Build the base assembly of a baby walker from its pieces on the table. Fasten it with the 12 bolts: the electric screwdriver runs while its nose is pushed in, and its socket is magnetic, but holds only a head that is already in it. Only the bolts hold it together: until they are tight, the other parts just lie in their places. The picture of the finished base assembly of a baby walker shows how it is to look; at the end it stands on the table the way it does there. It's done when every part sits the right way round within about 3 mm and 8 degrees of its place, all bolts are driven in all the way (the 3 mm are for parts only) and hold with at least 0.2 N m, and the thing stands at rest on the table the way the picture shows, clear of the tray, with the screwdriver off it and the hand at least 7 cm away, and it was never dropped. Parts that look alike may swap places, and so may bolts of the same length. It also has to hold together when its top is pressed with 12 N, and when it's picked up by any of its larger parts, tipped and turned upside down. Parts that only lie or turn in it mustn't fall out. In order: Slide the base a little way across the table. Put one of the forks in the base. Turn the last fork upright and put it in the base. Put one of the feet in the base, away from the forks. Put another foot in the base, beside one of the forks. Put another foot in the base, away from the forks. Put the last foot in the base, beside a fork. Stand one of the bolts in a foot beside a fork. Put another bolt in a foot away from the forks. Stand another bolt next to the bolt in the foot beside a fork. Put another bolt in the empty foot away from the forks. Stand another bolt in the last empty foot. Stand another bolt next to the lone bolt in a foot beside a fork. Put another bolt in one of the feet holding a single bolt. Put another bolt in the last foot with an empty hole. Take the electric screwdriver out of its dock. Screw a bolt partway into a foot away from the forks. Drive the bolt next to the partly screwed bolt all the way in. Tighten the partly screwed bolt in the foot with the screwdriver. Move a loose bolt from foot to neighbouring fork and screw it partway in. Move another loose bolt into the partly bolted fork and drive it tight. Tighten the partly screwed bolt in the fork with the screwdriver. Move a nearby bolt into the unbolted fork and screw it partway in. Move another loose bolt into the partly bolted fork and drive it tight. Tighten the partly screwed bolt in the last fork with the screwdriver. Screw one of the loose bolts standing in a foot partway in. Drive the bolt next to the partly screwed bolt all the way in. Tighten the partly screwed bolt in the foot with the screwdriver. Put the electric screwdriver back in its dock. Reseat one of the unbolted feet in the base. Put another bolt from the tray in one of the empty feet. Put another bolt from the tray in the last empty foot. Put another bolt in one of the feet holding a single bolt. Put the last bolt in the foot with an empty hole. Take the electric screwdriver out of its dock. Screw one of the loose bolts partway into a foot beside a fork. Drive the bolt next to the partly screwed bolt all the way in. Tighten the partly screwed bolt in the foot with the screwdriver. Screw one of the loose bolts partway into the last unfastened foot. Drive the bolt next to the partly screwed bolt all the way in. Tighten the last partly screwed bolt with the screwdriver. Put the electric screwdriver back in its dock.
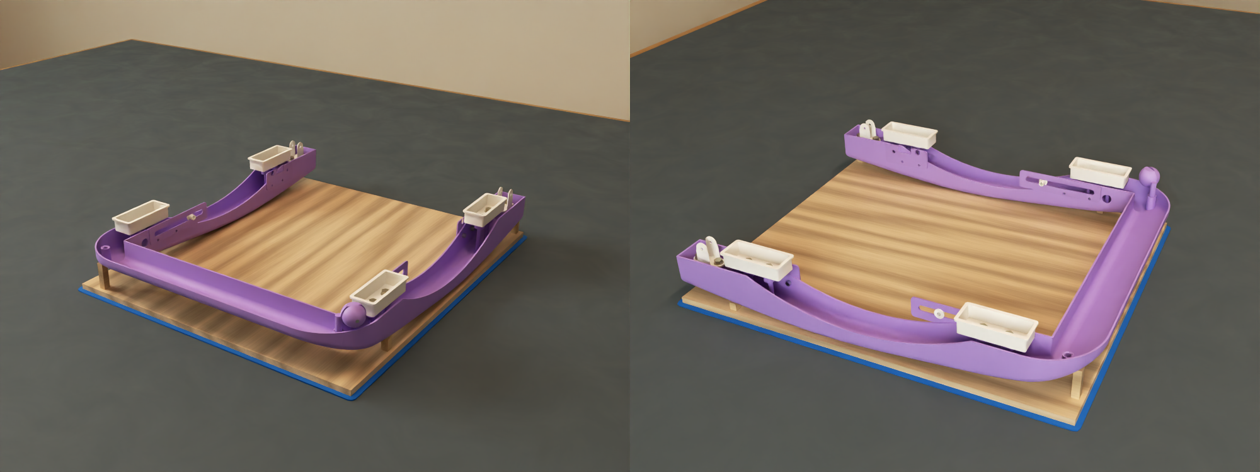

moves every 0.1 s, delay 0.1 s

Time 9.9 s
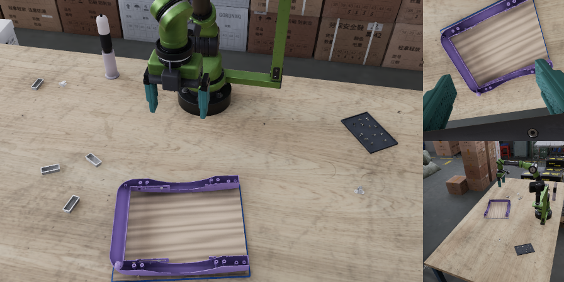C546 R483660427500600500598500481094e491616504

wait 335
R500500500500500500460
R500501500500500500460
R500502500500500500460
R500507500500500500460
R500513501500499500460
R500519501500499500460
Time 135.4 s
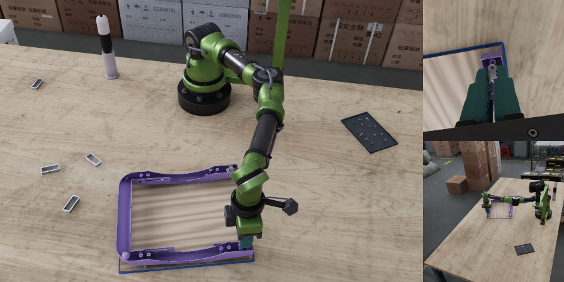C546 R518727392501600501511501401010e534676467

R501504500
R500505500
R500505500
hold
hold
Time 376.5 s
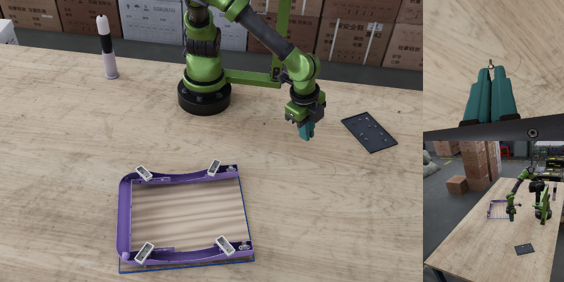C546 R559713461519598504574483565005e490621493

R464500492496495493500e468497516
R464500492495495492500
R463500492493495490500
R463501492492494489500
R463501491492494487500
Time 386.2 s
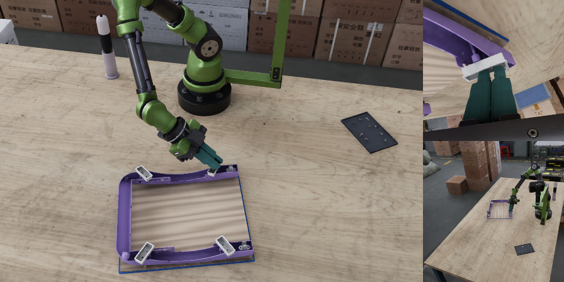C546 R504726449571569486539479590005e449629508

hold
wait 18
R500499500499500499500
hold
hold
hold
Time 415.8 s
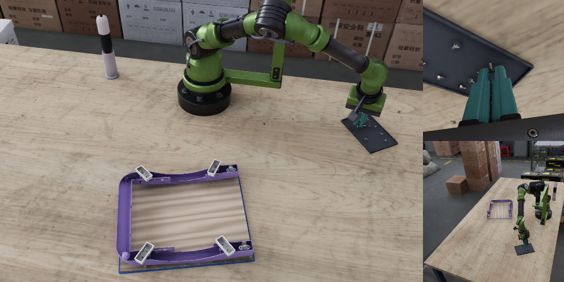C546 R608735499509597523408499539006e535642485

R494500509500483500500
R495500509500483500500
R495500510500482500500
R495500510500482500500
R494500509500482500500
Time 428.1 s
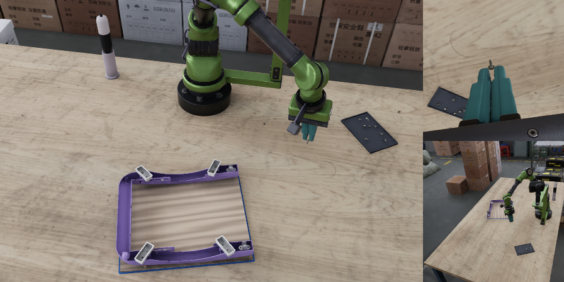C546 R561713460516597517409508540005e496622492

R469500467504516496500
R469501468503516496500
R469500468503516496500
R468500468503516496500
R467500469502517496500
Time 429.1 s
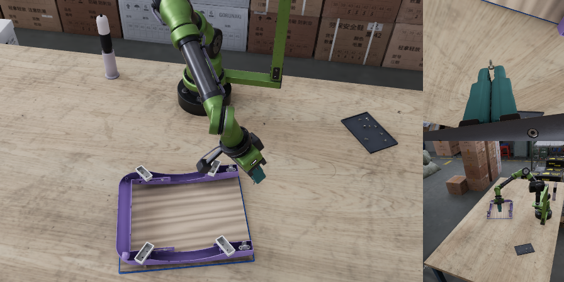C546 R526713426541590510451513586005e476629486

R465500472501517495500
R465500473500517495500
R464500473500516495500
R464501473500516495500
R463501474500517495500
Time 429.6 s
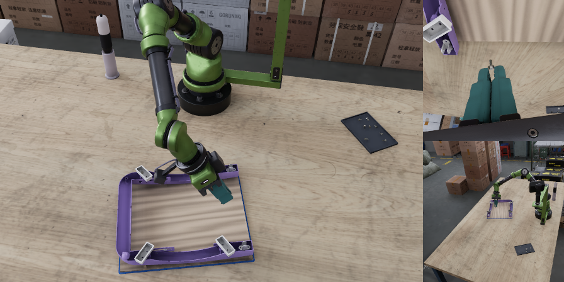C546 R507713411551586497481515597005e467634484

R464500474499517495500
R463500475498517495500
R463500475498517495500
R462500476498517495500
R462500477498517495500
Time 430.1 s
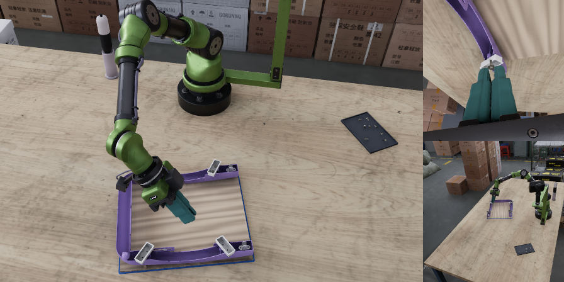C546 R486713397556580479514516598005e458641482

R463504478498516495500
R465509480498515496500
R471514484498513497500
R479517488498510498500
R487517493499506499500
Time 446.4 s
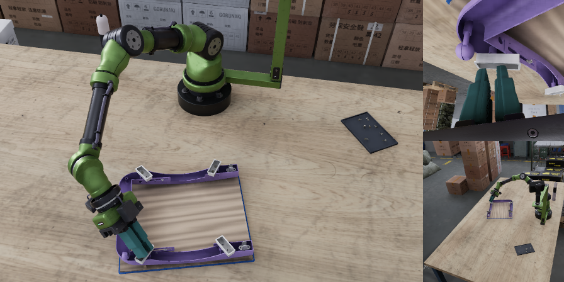C546 R464725384552572455548519586010e448654480

R518478511501499501500
R527481517502498502500
R535488522502498502497
R540495524502498502500
R542499526502498502500
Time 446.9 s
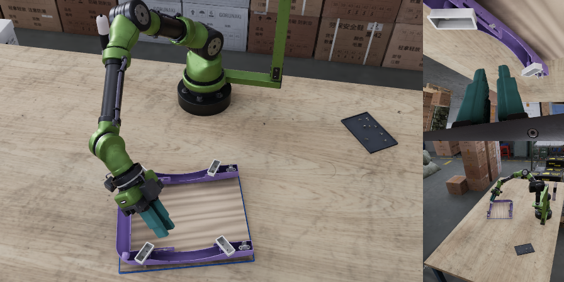C546 R478716392552575458545518588014e453641486

R543500527503497502500
R543501527503497502500
R542500526502497502500
R542500526502497502500
R543500526503498502500
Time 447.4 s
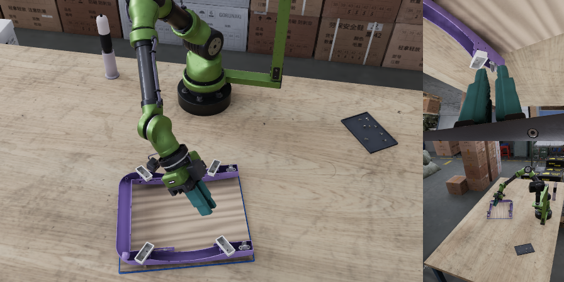C546 R501716406550579464540516590011e462630492

R543501526503498502500
R543500527503498502500
R542500527503497502500
R542499526502497502500
R542500526502498502500
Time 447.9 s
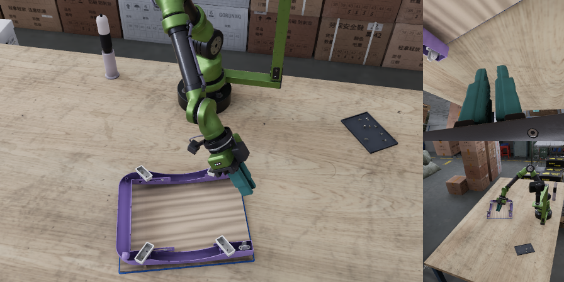C546 R524716421548582470536513592011e474622496

R543500527503498502500
R543500527503498502500
R543500526502497503500
R542500526502497503500
R542500526502498502500
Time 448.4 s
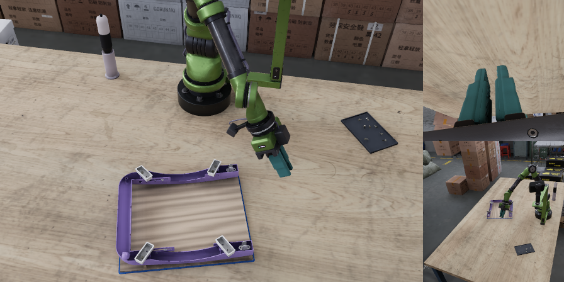C546 R548716435545586475531511594011e488618500

R542500527503498502500
R542501526503498502500
R542500525502498502500
R543499525502498502500
R543499526502498502500
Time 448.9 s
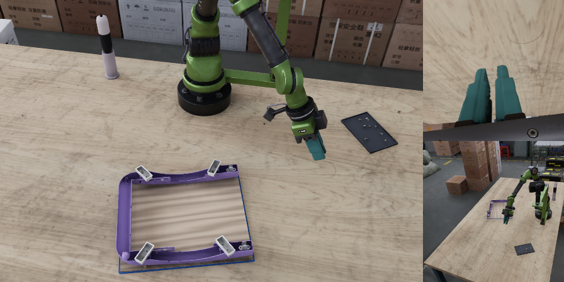C546 R571716449543588481527508596011e502616502

R543500527502498502500
R542500527503498502500
R542500526503498502500
R542500526502498502500
R543501526502498503500
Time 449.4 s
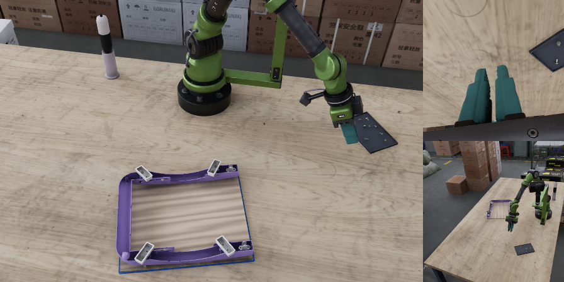C546 R594716463539591487524504597011e516619504

R543506527502498503500
R542512527502498502500e528517492
R541519526502498502500e527522485
R540524525502498502500e530527484
R536528523502498501500e529529487
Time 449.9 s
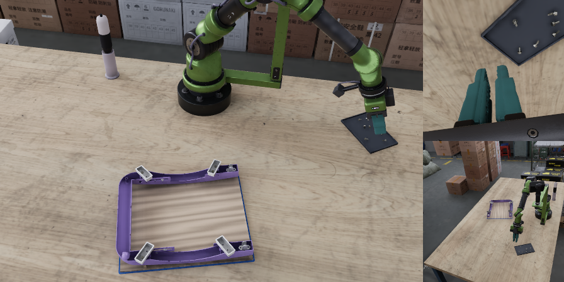C546 R617722477534594492520501598011e531627501

R530529518502499501500e525528488
R520525511e518523490
R510519506e509516491
R503512502
R500506500
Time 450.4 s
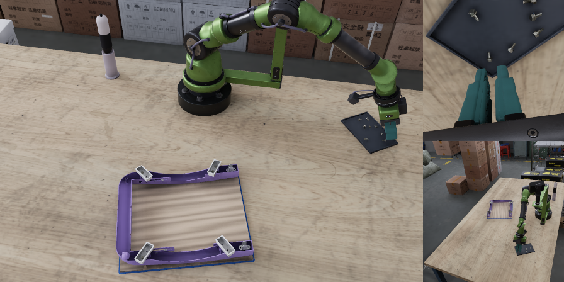C546 R629735485533594494519500598011e543640495

Re498502495
hold
hold
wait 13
R500501500
R500503499500502500500
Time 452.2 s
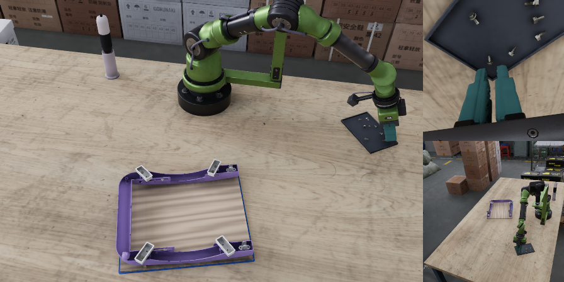C546 R628736484533594494519500598011e543642494

R500506498500504501500
R500507499500504501500
R501506500
hold
R500501499500500500497
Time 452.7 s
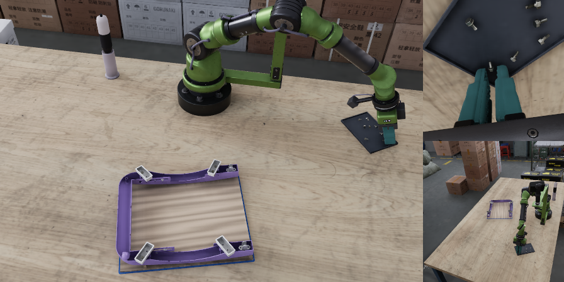C546 R629739484532594493523500597011e545643494

hold
hold
hold
hold
R500500500500500500497
hold
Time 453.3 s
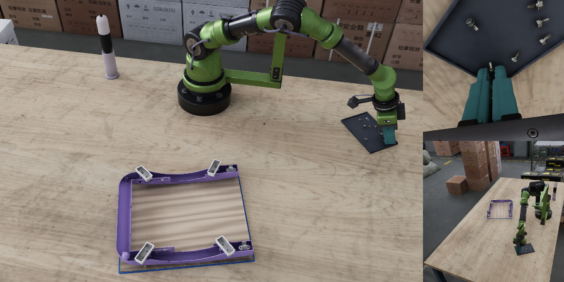C546 R629739484532594493523500597007e545643494

hold
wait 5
Re503496509
hold
hold
R500500500
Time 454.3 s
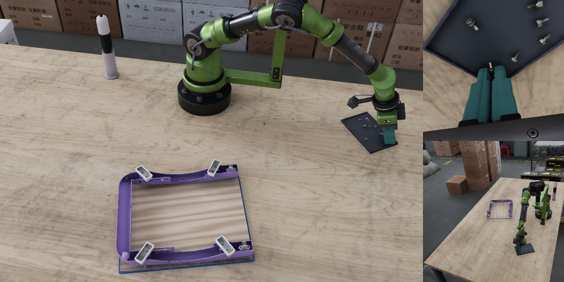C546 R629739484532594493523500597006e546642497

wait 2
R500499500
R500496500
R500493500500501500500e497498498
R500492499500504500500
R500493498500508500500e499498501
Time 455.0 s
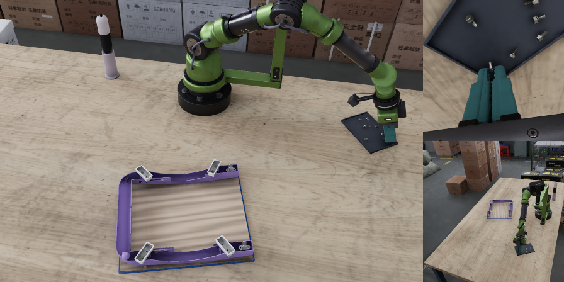C546 R628737484532594492524500597006e545642496

R501496498500511501500
R500498496501514501500e503502501
R500500496501517501500e503503500
R500501495501518501500e504504501
R500501495500518501500e505505502
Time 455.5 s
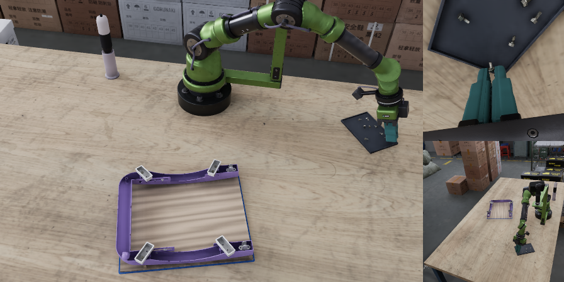C546 R629736482528595486548499588006e546642497

R500500495500518501500
R500500496501518501500e505506499
R500500495501518501500e504508495
R500500495501518501500e504509496
R500500495501518501500e505508498
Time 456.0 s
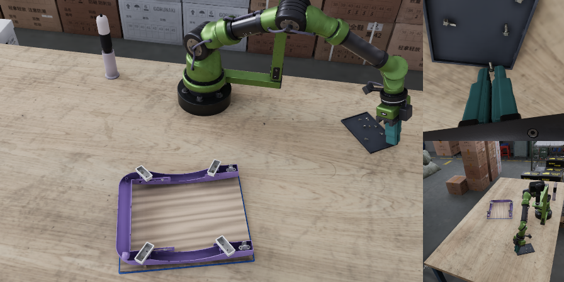C546 R629736479519596479575500567006e548645497

R500500495501517501500e505509498
R501500496501516500500e504508497
R500500497501513500500
R500501498500509500500e502506498
R500502499500505500500
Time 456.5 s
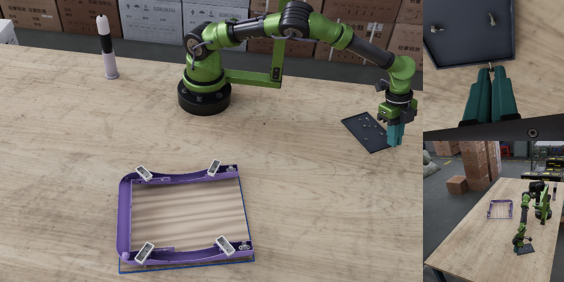C546 R629736477512596476591499542006e551649496

R499504499
hold
hold
hold
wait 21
R501501500500501500500
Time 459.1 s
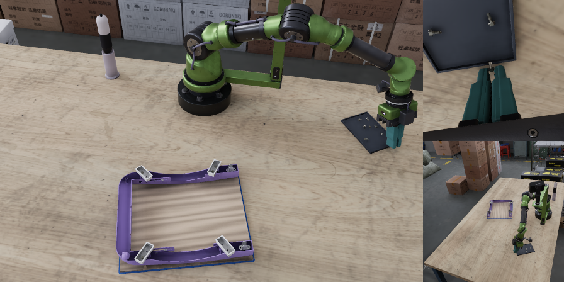C546 R628737477511596476592499540006e551650495

R502502500499502500500
R501503499
R500504499
hold
hold
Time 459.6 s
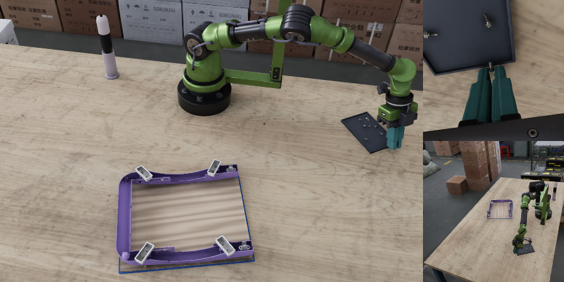C546 R629738477511596475592500538006e552651496

hold
hold
hold
R500500500500500500505
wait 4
R500500500502500501500
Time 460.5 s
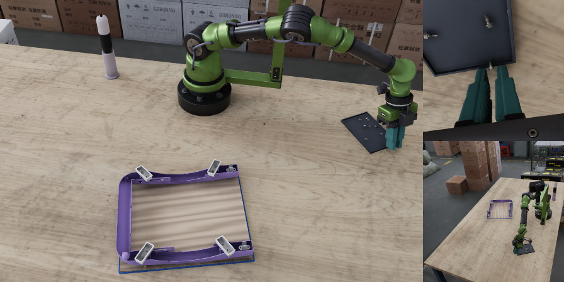C546 R629738477511596475592500538011e552651496

R500500500504500502500
R500501500508500504500
R500501500512500505500
R500501500515500506500
R500501501514500506500
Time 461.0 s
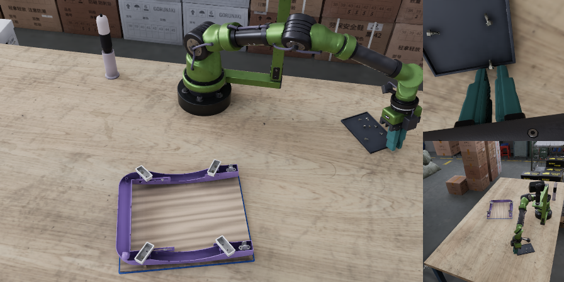C546 R629738477505599489592500538011e553656493

R501501502511500504500
R501501501507499502500
hold
R500500500501500501500
hold
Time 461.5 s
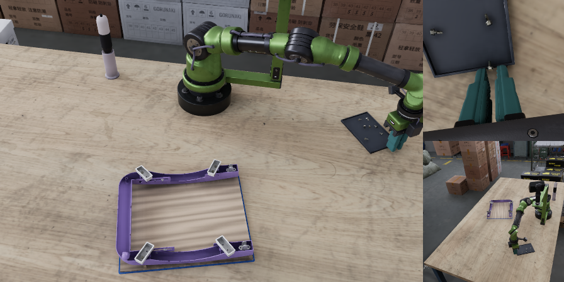C546 R629739477499600504592499539011e556664492

hold
hold
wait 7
R499501499501501501500
R499501499502501501500
hold
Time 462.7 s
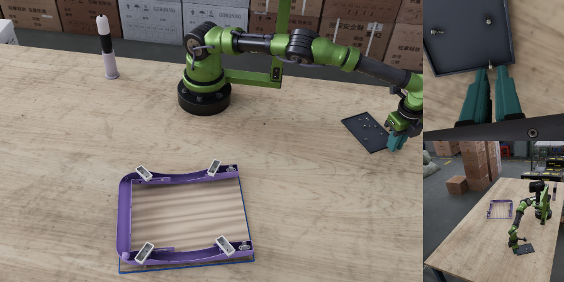C546 R629739477498600505592500538011e556665492

hold
hold
hold
R500500500500500500497
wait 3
R500500500500500500497
hold
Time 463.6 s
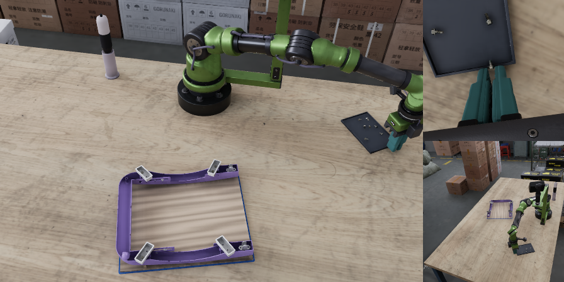C546 R629739477498600506592500538007e556665492

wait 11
R500499500
R500498500
R499493499500501500500e497498497
R496486497499502500500
R491479493498503499500
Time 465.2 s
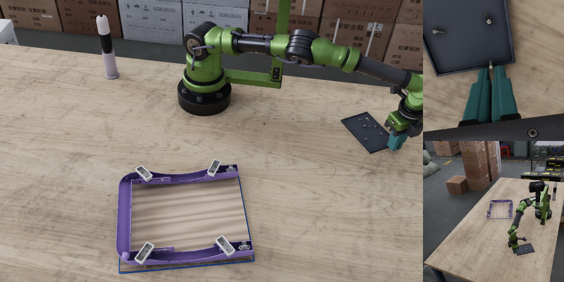C546 R629738477498600506593500538006e556665492

R485472488498505498500
R478467482497508497500
R471466478496510497500
R466468476495512497500
R463473475494513497500
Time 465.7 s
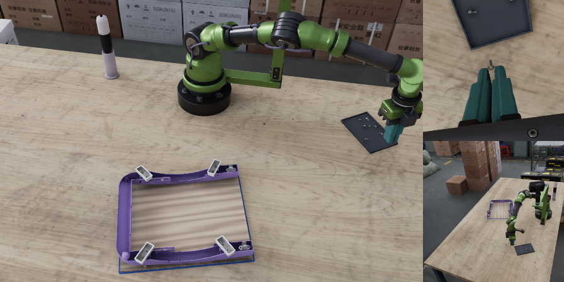C546 R619723469503600500596498526006e544649487

R463479474494513497500e463471497
R463488474494513498500
R463495474494512498500
R463498473494512498500
R463499473493513499500
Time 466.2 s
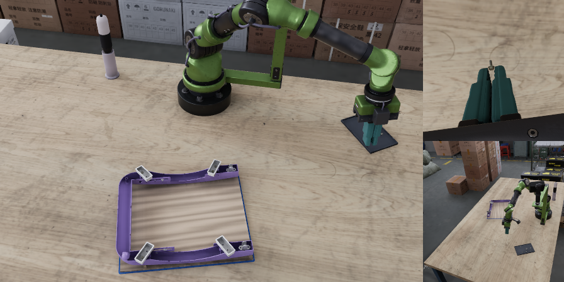C546 R599713455507599487600494503006e525633487

R463500474493513499500
R463501473493512499500
R464501473494512499500
R464500472493512500500
R464499473493512500500
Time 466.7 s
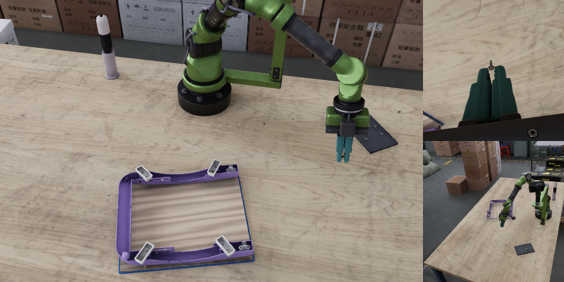C546 R578713441505596474598490481006e514626490

R463499474493512500500e487495503
R462500473493512501500
R463500473493512501500
R464500473493512501500
R464500474493512502500
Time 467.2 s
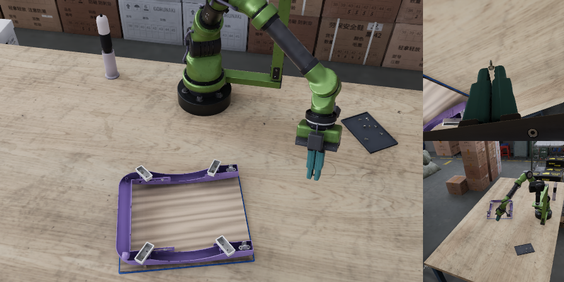C546 R558713426497592461591487461006e508623492

R464500475494512502500
R464500474494512502500
R464500473493512503500
R464500474493512503500
R464500474494512503500
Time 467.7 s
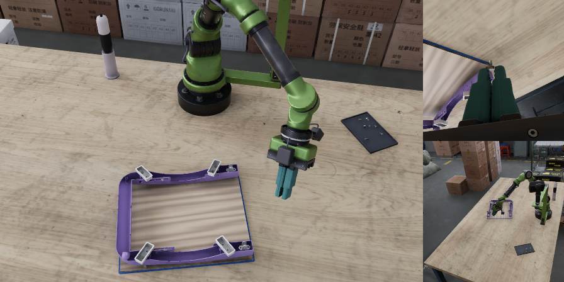C546 R538713412483586452580484443006e506623491

R463499472494512504500
R463500473494511504500
R465502474495511504500
R465505475495511505500
R468510477495510505500
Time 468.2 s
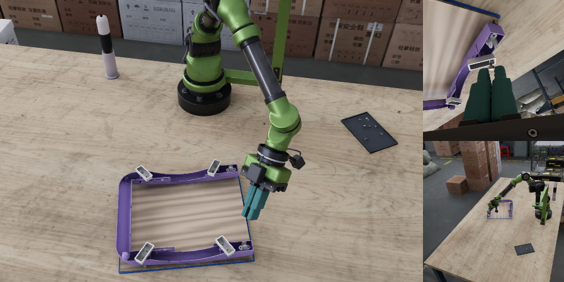C546 R518713397467579449567482428006e506627485

R475515481496508503500e500516483
R483517487497506502500
R489516493
R495513497499501501500
R499508499
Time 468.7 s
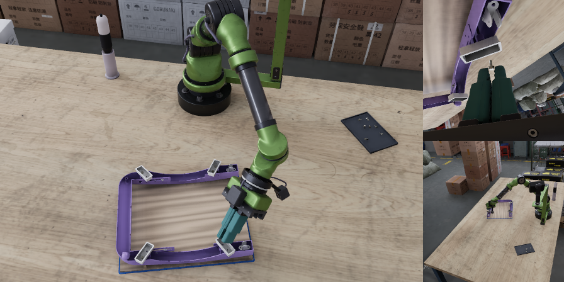C546 R506721389455574450558481421006e507635477

R501503500
R500501500
hold
hold
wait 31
R501502500500500501500
